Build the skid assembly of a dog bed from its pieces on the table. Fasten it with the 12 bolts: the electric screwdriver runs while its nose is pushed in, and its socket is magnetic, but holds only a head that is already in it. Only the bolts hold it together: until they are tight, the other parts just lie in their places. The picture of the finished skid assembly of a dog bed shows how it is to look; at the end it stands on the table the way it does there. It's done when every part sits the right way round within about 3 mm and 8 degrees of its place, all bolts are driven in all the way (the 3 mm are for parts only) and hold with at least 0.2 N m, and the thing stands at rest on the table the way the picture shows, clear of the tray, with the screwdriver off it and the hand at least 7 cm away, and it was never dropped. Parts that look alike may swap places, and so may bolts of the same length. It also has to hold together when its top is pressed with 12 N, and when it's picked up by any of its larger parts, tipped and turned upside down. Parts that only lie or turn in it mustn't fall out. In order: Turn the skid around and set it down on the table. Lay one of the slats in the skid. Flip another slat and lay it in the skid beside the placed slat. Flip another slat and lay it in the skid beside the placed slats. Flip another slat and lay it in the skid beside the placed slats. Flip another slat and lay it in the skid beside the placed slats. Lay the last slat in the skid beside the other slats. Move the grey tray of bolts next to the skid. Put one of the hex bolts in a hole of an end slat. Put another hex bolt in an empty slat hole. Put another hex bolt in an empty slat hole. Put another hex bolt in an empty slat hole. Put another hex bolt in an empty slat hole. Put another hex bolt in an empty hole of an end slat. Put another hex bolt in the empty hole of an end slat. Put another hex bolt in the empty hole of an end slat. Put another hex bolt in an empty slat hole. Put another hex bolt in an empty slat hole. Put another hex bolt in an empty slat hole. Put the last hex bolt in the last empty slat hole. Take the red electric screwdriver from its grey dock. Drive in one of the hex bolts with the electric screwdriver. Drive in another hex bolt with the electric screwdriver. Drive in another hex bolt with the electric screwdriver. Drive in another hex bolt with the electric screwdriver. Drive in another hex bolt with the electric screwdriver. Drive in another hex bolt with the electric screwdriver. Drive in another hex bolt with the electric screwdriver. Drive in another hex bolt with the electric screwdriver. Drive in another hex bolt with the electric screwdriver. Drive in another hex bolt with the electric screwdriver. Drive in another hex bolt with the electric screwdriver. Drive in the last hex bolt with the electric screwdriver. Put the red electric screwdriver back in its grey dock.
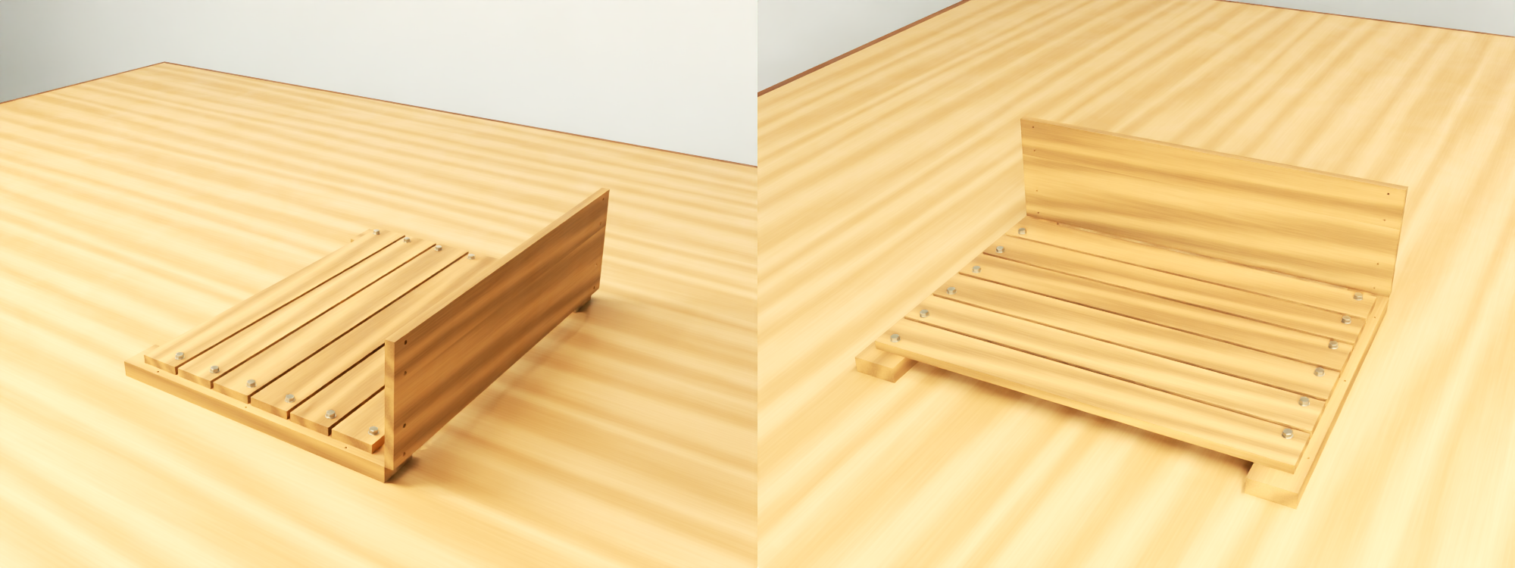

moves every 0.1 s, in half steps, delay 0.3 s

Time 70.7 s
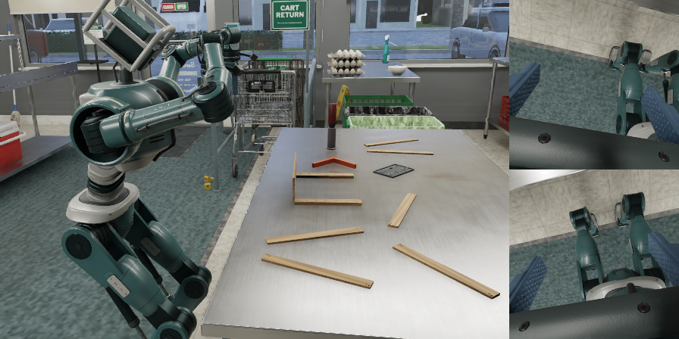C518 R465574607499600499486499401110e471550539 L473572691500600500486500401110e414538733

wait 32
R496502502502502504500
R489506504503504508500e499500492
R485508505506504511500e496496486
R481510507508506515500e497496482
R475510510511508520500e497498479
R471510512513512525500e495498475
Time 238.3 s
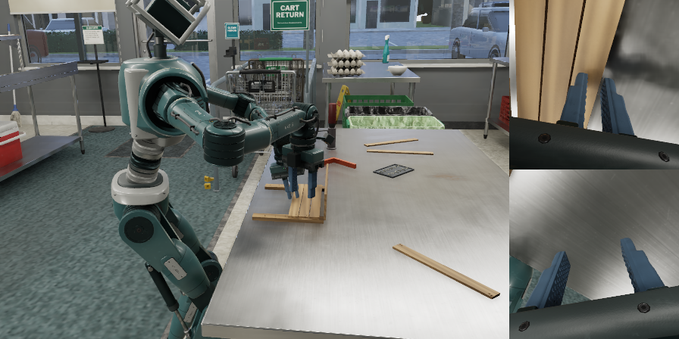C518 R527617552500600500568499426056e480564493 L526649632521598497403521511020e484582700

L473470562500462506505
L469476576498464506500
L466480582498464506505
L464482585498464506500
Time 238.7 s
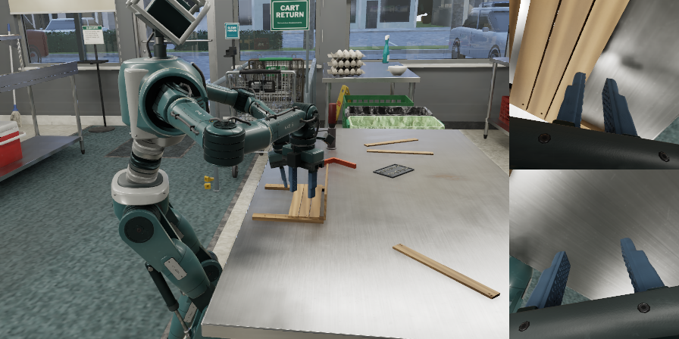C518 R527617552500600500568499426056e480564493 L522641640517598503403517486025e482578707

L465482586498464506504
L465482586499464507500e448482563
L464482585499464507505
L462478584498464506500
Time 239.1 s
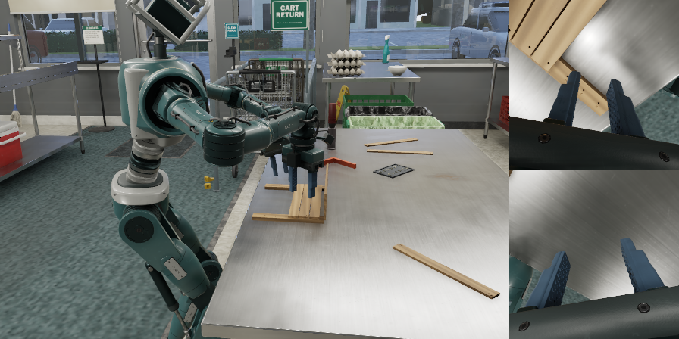C518 R527617552500600500568499426056e480564493 L514636659512599504410513459034e472577722

L462476584496464505505
L462474584497464503500
L462476584497464503504
L464478585496464505500
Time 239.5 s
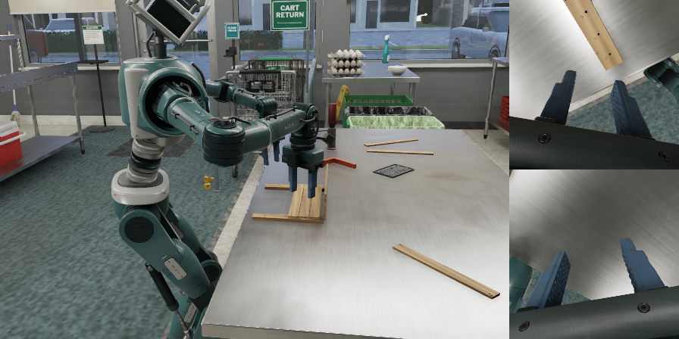C518 R527617552500600500568499426056e480564493 L506632678507600505424508435044e458572735

L464480585496462505505
L465478583496462505500
L466478582495464503503
L470480575496468502500
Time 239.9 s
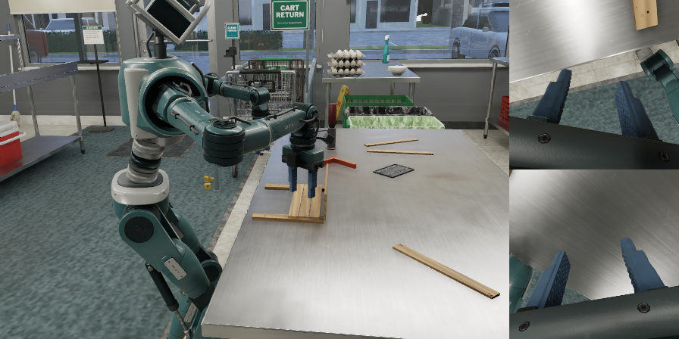C518 R527617552500600500568499426056e480564493 L498626696503600503446505416053e441567744

L472484563497474503500
L483492538499484502500
L494498513
hold
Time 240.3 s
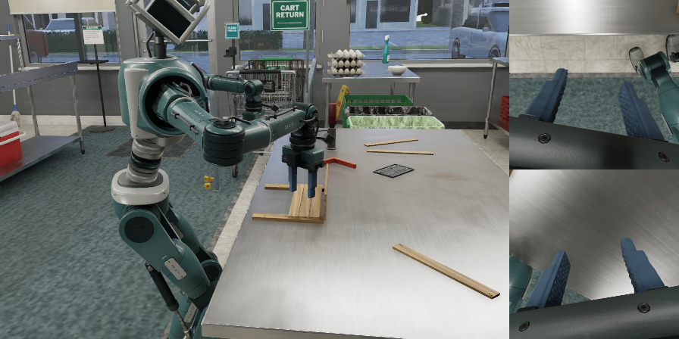C518 R527617552500600500568499426056e480564493 L492622713501600500468501405056e426562748

hold
hold
hold
hold
B500500498
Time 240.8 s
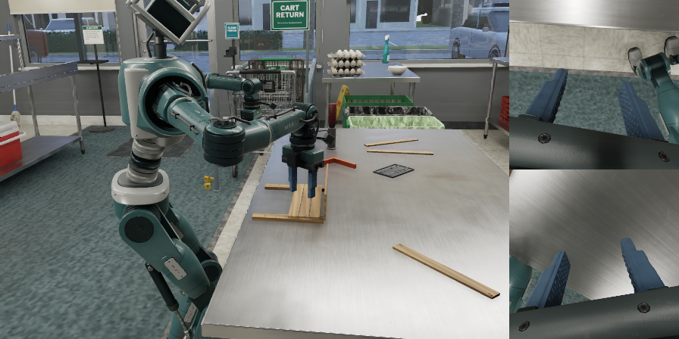C518 R527617552500600500568499426056e480564493 L491622714501600500470501405056e424562749

B500498489
B500496476
B500493463
B499491452
B499490442
B499489435
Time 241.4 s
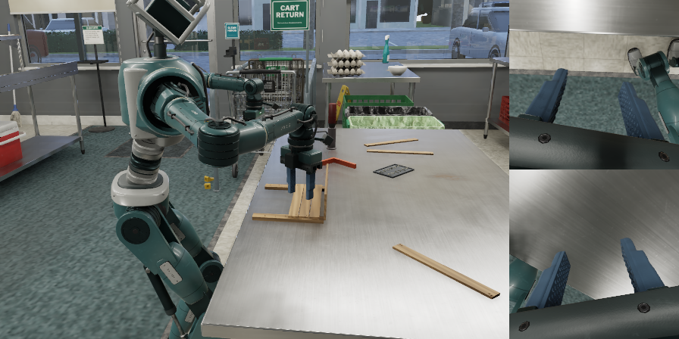C518 R524617545500600499564499423056e472564487 L496622709501600500465500406056e434562746

B499488430
B499487427
B499487426
B499488429
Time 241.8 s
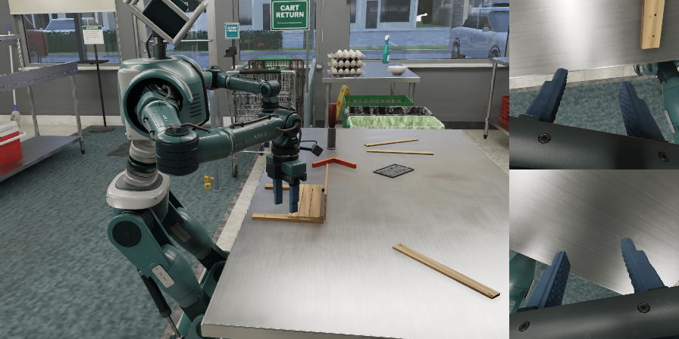C518 R510617522500600499548499412056e447564474 L513622689501600500448500414056e460562736

B499489434
B499490442
B499491451
B499493461
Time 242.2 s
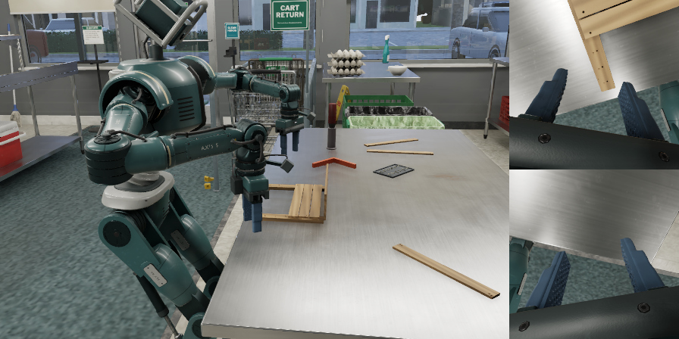C518 R488617498500600500528499404056e416564466 L528622660501600500431500428056e486562718

B500495473
B500498487
B500499493
B501498487
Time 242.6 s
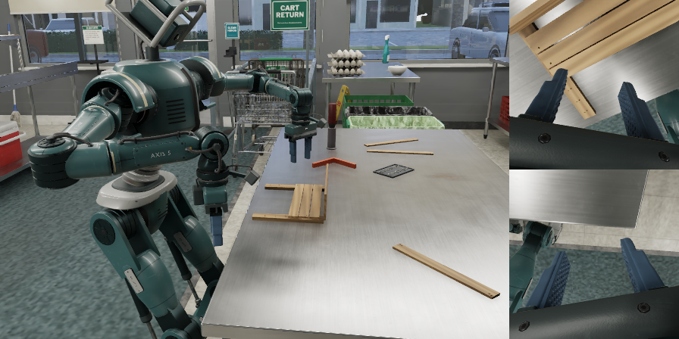C518 R471617486500600500514500401056e398564464 L534622640501600500421501438056e499562705

B503496474
B504494461
B505492450
B505491440
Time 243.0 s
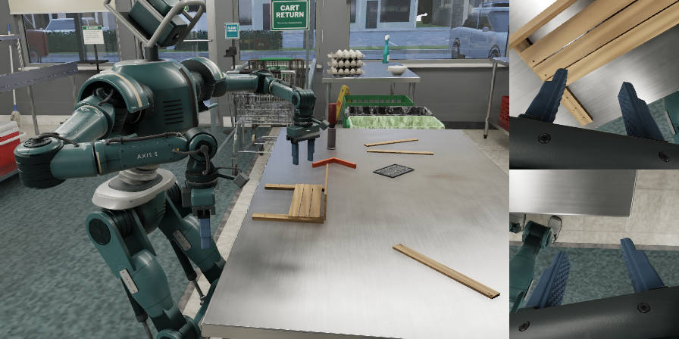C518 R467616483500600499510499400056e392564464 L535622635501600500419500442056e504561700

B506490433
B506489429
B506489427
B506489427
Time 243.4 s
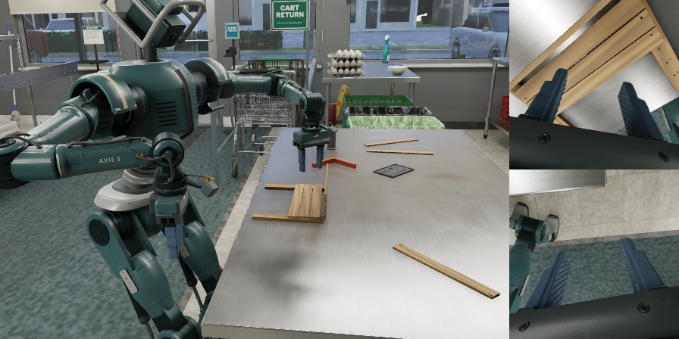C518 R448617472500600499493499400056e369564466 L540622610501600500410500456056e521562679

B506490430
B506490436
B505491443
B504493453
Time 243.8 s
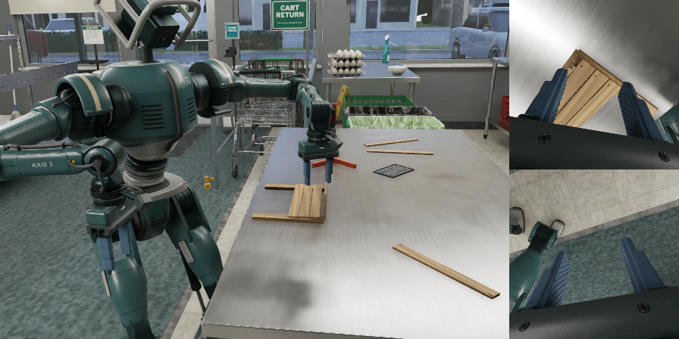C518 R419617462500600499471499404056e341564474 L540622577501600500403500477056e537562648

B503495464
B503497476
B501499489
hold
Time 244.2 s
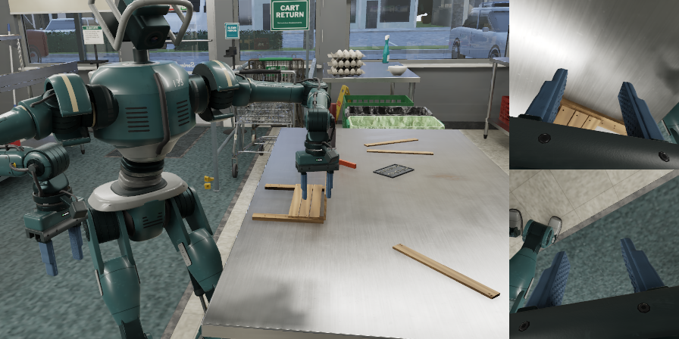C518 R397617459500600500456500410056e324564483 L535622552501600500400501493056e543562625

hold
hold
hold
hold
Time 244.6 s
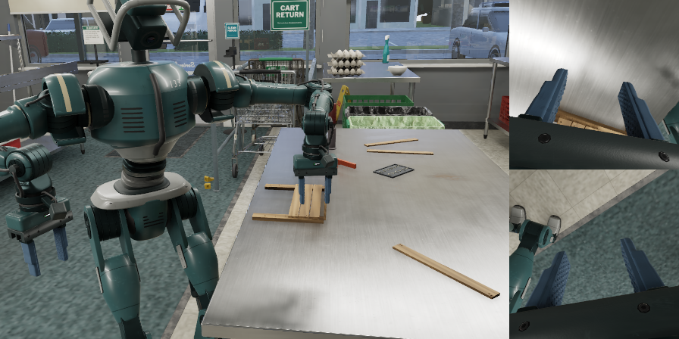C518 R393617459500600499453499412056e322564484 L534622548501600500400501496056e544562622

hold
hold
hold
hold
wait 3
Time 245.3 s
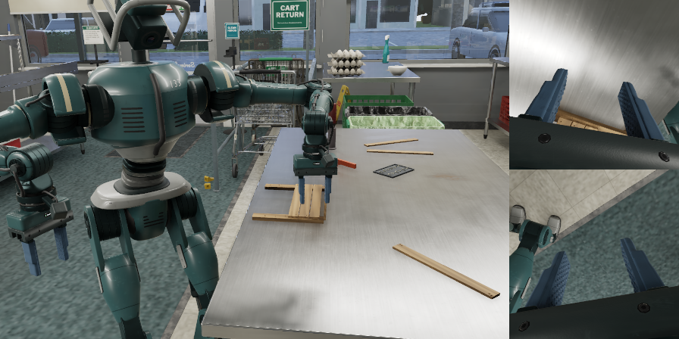C518 R393617459500600499453499412056e322564484 L534622548501600500400501496056e544562622

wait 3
L508502499500498500500
L531510498497492500500
L554518496493488499500
L575522496490482499500
L590526493490480499500
L596528493490478497500
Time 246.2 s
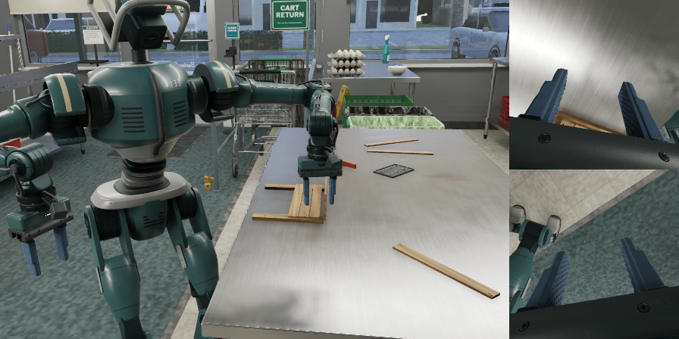C518 R393617459500600499453499412056e322564484 L541624547501600497400501491056e544562624

L599528493490478497500
L602526492490478497500
L600528491488478495500
L597530491488478495500
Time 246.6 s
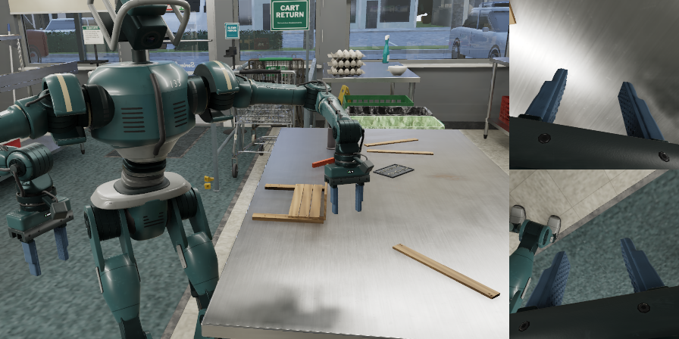C518 R393617459500600499453499412056e322564484 L561630546503599490403500475056e544563623

L590532490488478495500
L582534491490478494500
L563538494492482493500
L532542496494488495500
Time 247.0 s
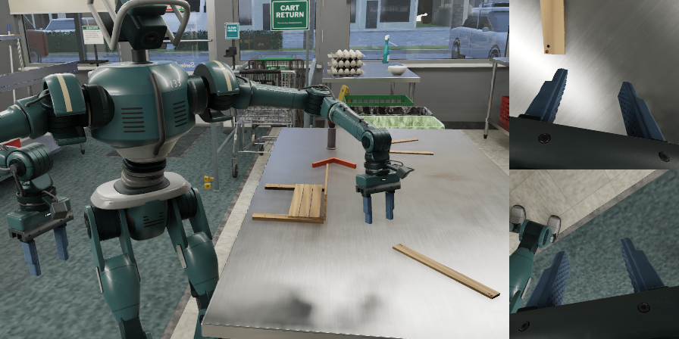C518 R393617459500600499453499412056e322564484 L583637544508598482409500459056e544567618

L508538497497492497500e499508492
L501520498498496499500
L500504497
hold
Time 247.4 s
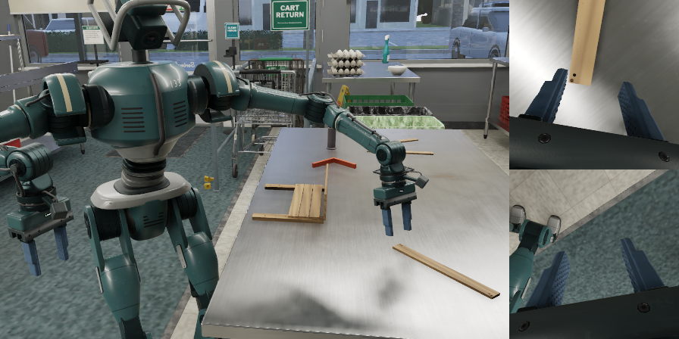C518 R393617459500600499453499412056e322564484 L591645543512597480414500450056e545570614

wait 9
L500500500500500500497
L509504489496500499507
L525510474490498494490
L540516460484498488496
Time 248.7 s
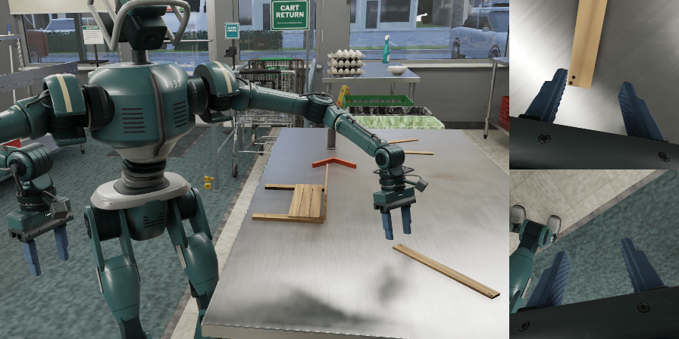C518 R393617459500600499453499412056e322564484 L591646543513597479414500449056e545570614

L548518454479496487494
L545520454479496487500
L539522457482498487500
L526526473488498492500
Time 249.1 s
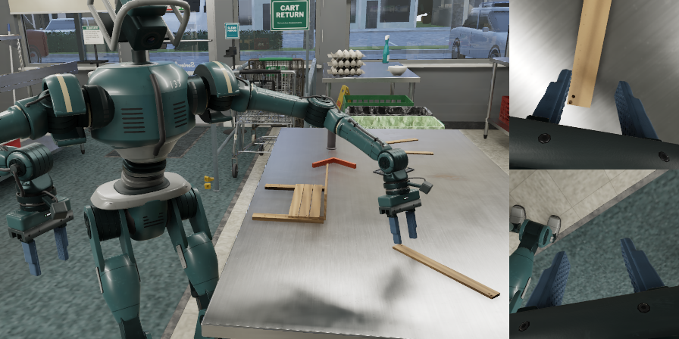C518 R393617459500600499453499412056e322564484 L598648536518594470414500448049e544574608

L510526488
L501520498
L500514500498500499500
L502508501
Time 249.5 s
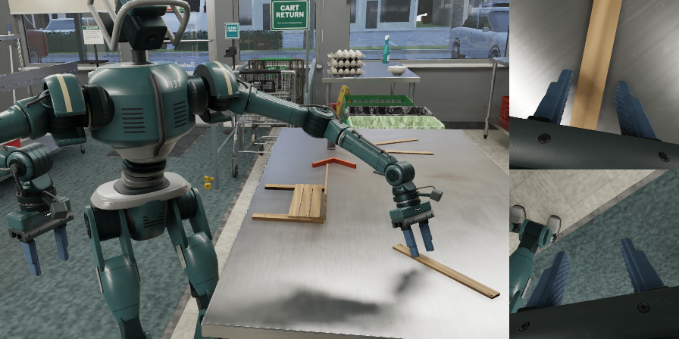C518 R393617459500600499453499412056e322564484 L605654528525589461416500446046e543579601

hold
hold
hold
L500504500500500500460
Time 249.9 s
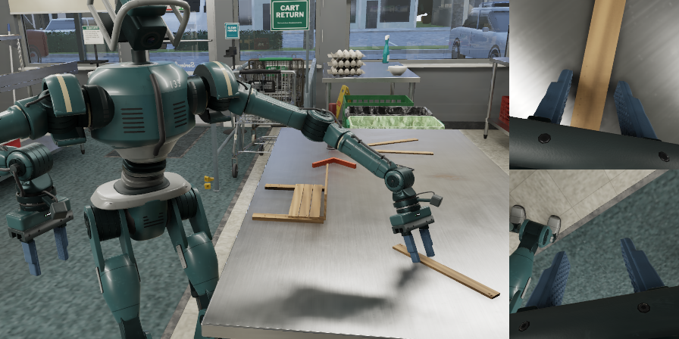C518 R393617459500600499453499412056e322564484 L605656528525588460416500446046e542580600

L500504500500500500460
L498504499500500500460
L498504499502500501465
hold
hold
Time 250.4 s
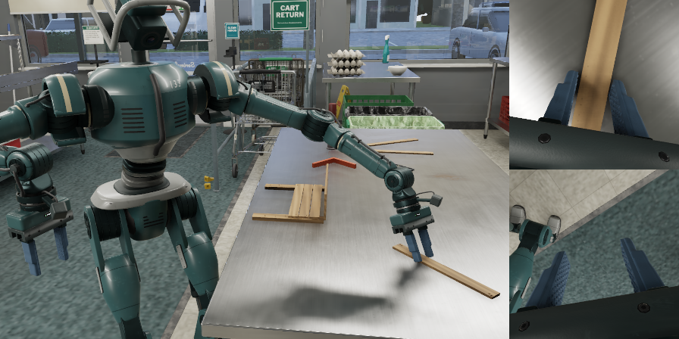C518 R393617459500600499453499412056e322564484 L605656529526588460416500446030e542580601

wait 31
L498490499502508501500
L498472499505518504500
L490456502509526505500
L472452508510530503500
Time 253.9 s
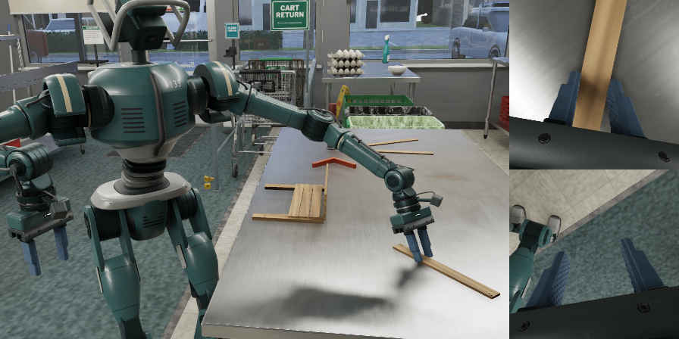C518 R393617459500600499453499412056e322564484 L605656529525588460415500447030e543580600

L457454510510532503500
L444462516512532505500e507468538
L437466517512532505500
L433466519513532503500
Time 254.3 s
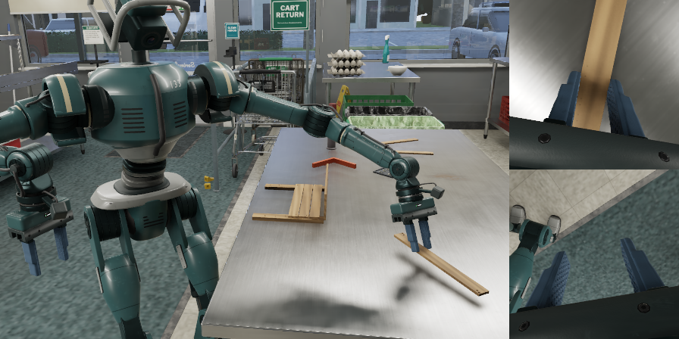C518 R393617459500600500453499412056e322564484 L601647530515591462406501465030e544575604

L432468518511532502500
L430470517511532502500
L429470518511532502500
L429468518513532500500
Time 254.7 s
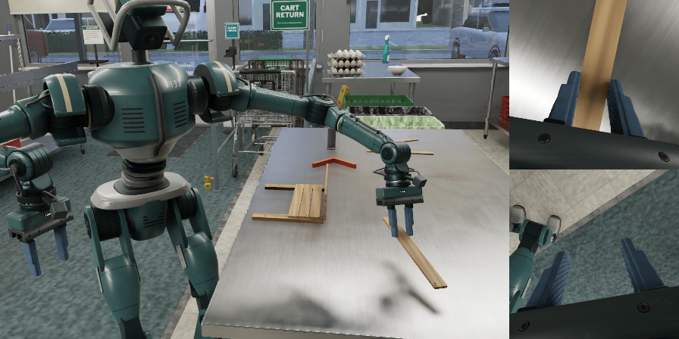C518 R393617459500600499453499412056e322564484 L587639534504595469401501489030e545569613

L431468519513532500500
L431470519511532499500
L429468518513532498500
L430466517513534498500
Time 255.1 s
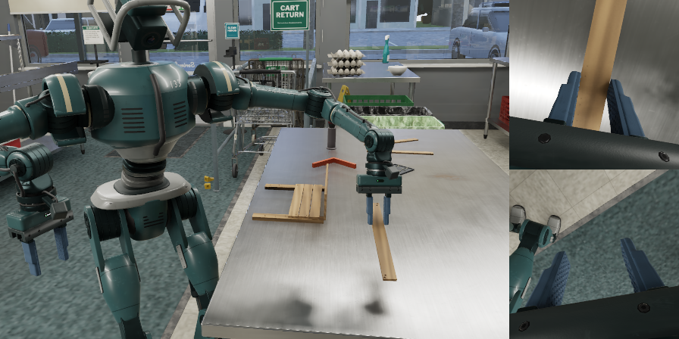C518 R393617459500600499453499412056e322564484 L571632538497597477401501514030e545565619

L430468517511534496500
L430470517511532496500
L430468517511532496500
L430468517511532494500
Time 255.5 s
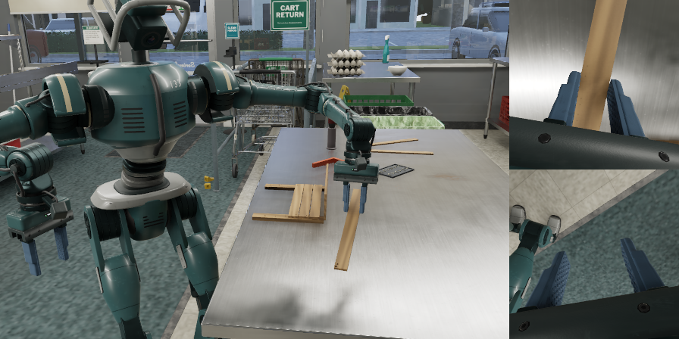C518 R393617459500600500453499412056e322564484 L556625543495599487408501539030e544563623

L433472516511530494500
L439474516507526495500
L460482510504518498500
hold
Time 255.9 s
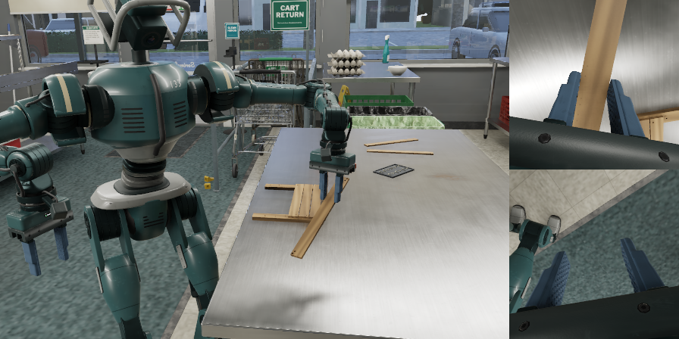C518 R393617459500600499453499412056e322564484 L541618547498600496420501560030e544561623

hold
L500500500
hold
hold
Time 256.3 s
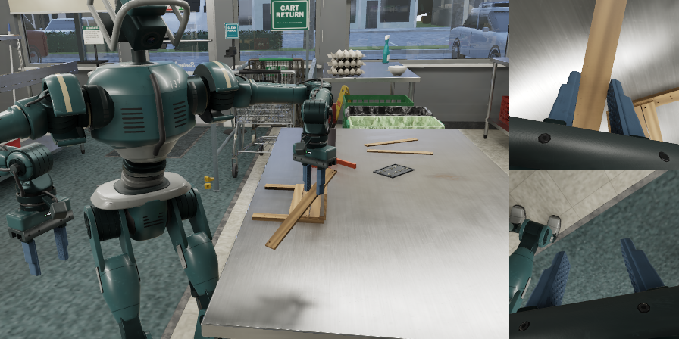C518 R393617459500600499453499412056e322564484 L534615549500600499427500568030e544561623

hold
B499501502
B497504512
B493508528
B489513543
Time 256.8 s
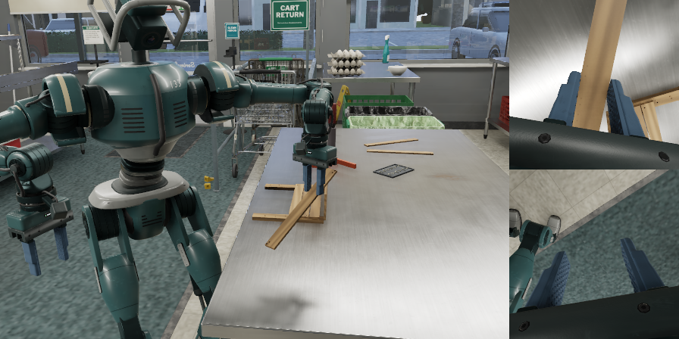C518 R393617459500600499453499412056e322564484 L534614549499600499427500568030e544561623

B486517555
B484519563
B482520568
B482520568
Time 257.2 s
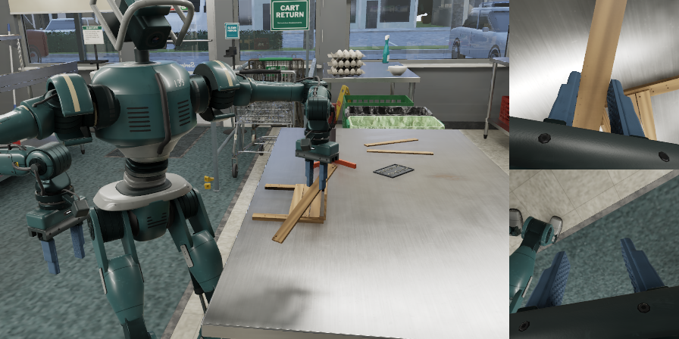C518 R407617463500600500462500407056e337564480 L538614566500600499420500560030e540561645

B483518564
B486516556
B489513544
B493509530
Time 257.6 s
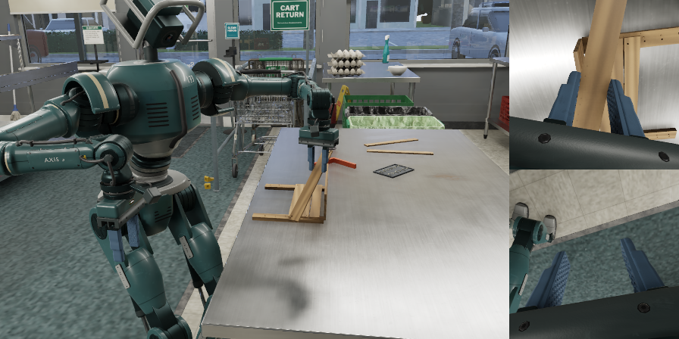C518 R435616476500600499482499402056e362564478 L542615604500600499410500543030e527561681

B496504515
B499503509
B499507517
B497513532
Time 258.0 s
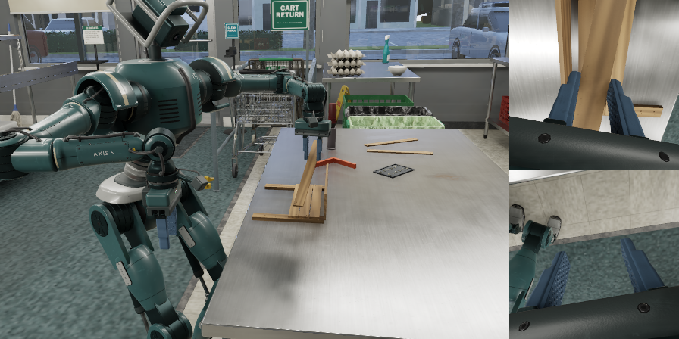C518 R450616486500600499494499400056e375564478 L541615626500600499405500531030e519561697

B495519547
B493523558
B492525565
B492526568
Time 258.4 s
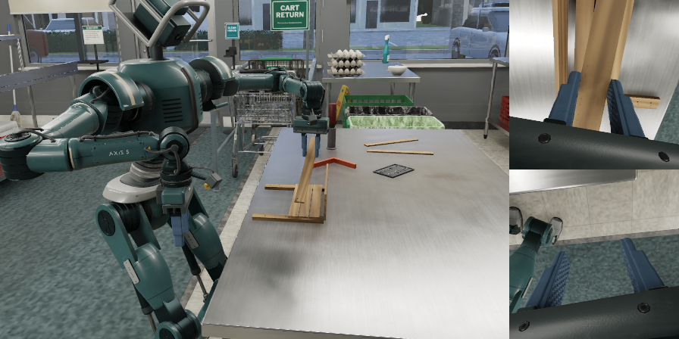C518 R460617492500600500501500400056e388564480 L540615638500600499403500525030e512561711

B493526567
B493524562
B494520553
B496515540
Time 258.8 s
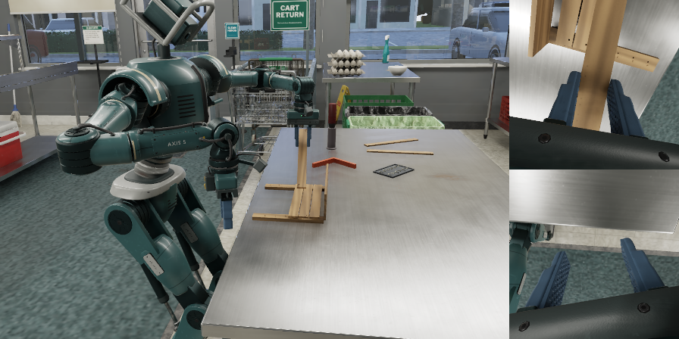C518 R485617514500600500521500402056e418564488 L534615673500600499400500505030e491561740

B497509525
B499504510
hold
hold
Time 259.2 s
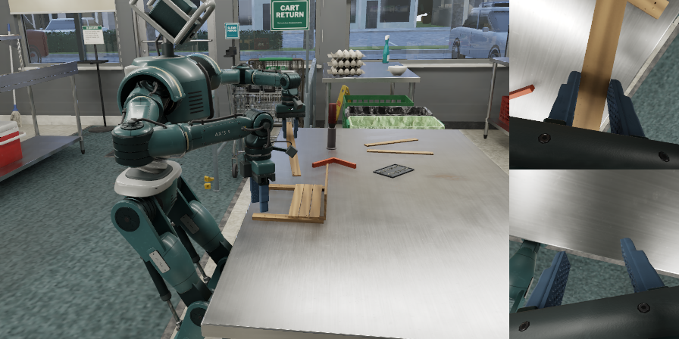C518 R500616534500600499536499407056e435564496 L526615698500600499401500490030e476561755

hold
hold
hold
hold
